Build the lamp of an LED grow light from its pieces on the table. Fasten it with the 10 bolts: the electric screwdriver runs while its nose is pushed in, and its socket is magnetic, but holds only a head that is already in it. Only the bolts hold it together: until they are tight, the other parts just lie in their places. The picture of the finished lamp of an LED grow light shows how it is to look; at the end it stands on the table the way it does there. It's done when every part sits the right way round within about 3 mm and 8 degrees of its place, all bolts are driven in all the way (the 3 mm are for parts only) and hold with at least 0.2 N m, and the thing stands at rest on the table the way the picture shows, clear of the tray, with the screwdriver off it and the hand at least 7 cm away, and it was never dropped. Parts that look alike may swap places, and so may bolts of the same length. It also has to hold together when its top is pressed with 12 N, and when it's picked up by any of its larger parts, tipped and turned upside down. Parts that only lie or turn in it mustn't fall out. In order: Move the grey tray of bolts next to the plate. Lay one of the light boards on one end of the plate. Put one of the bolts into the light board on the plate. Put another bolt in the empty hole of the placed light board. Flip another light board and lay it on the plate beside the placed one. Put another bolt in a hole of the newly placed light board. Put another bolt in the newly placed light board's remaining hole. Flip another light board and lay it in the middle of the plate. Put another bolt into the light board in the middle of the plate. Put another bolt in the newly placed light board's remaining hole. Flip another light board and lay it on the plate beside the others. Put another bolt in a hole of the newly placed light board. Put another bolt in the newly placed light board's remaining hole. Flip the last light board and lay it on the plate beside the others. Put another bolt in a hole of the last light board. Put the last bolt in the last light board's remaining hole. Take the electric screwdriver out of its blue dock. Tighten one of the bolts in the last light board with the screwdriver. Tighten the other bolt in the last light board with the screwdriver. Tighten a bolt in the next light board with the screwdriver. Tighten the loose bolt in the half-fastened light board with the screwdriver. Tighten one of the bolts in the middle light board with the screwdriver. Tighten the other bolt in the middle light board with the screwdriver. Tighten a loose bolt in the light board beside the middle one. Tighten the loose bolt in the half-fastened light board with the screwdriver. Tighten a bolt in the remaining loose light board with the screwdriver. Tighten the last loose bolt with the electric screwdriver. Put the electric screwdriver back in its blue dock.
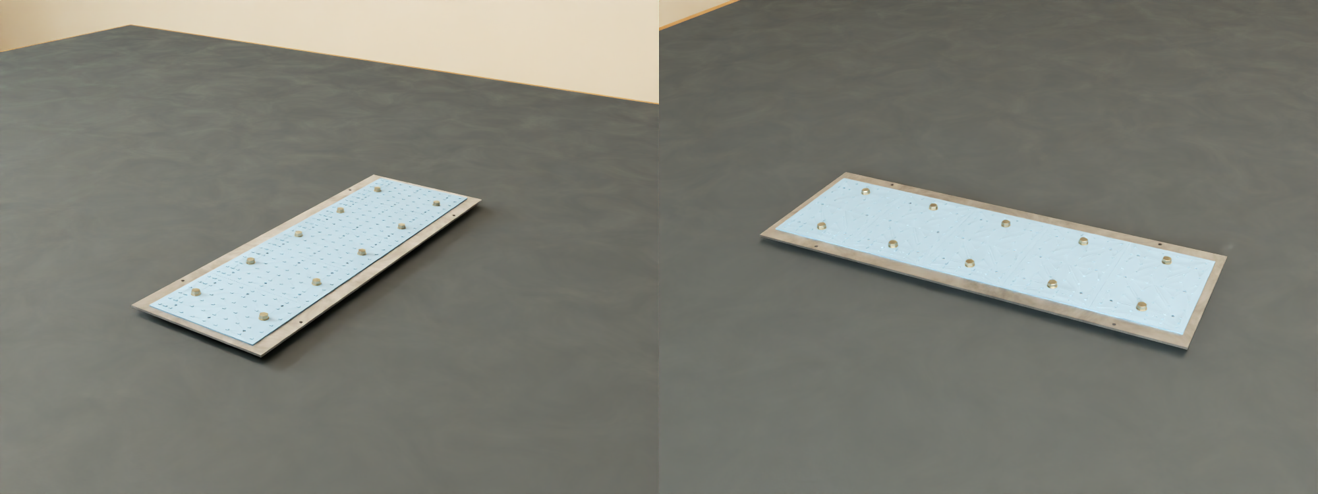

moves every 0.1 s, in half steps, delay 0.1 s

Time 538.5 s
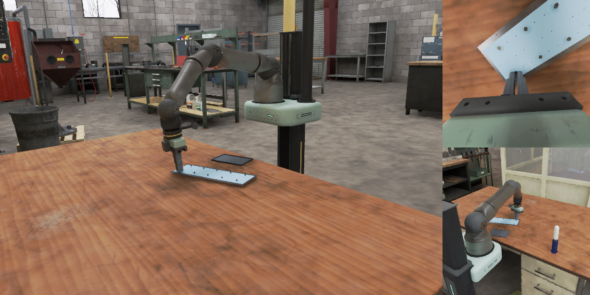C515 R459610577511599503539499408005e489506645

R497504503500558500500
R497504503500560500500e507480499
R498504504500560500500
R500502504502558501500
R499502506500560500500
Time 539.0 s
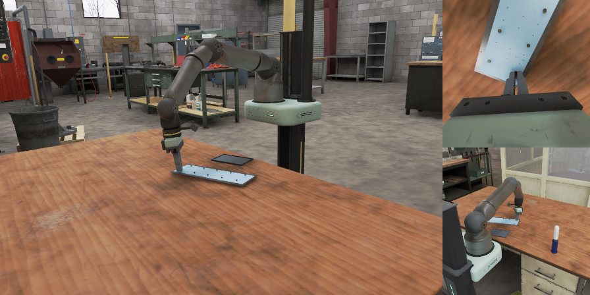C515 R459610578511599497484499401005e491501645

R499502506500560500500
R499504506500558500500
R502504505503558499500
R503504503503558499500
R504504502501558498500
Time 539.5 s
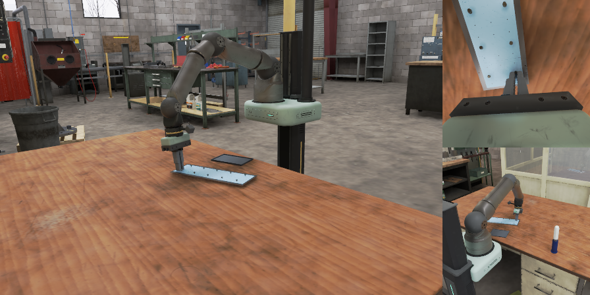C515 R459610579507599491433498426005e494495644

R504504502501558498500
R504504502501558498500
R504504502500558500500
R504504500500558500500
R504504500501558498500
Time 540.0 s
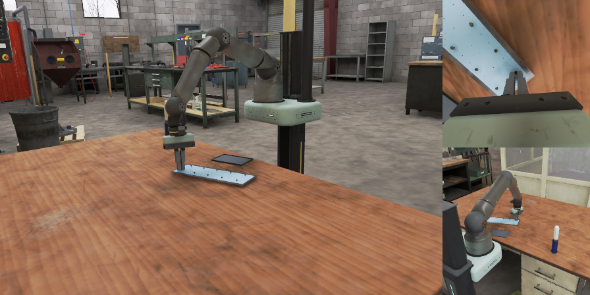C515 R460610580502599488404498474005e499490641

R503504497501558498500
R503504497501556498500
R503504497500546500500
R503504497500532500500
R501502498500516500500
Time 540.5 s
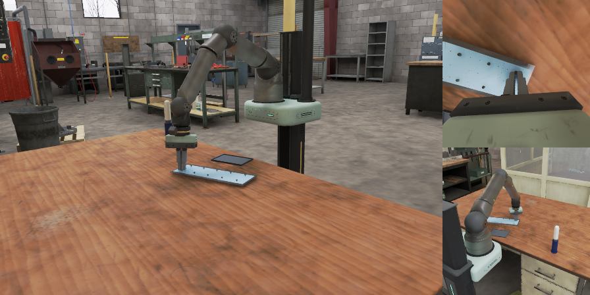C515 R461610580496599489402499520005e506489637

R499500497
hold
R499500497498500499500
hold
hold
